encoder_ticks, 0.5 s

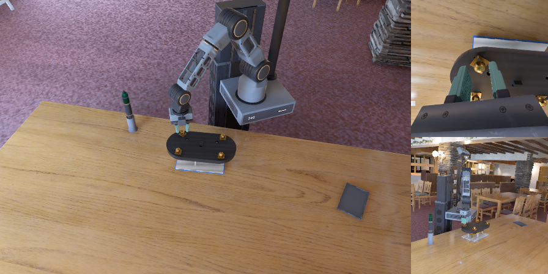R joints 71 26 110 0 44 119, 199 -406 143, 0 1 -100, 17 98 1, 32. Torso joints 480. Base. Camera 1112 -624 1088, -64 23 -73, 33 94 1
2856,2347,3298,2050,2553,3401,32,480,0,0,2048

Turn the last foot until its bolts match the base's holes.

2855,2370,3300,2050,2527,3401,32,480,0,0,2048
